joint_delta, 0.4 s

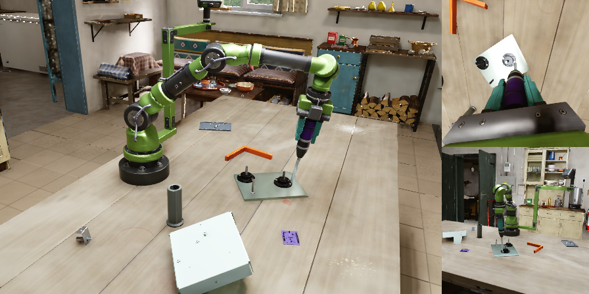R joints -10 45 7 51 -37 111 54, 505 133 953, -14 3 -99, 95 27 -12, 37. Camera 668 -895 1361, -36 84 -41, 91 41 4

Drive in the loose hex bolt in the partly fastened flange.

R499499501514508482512490
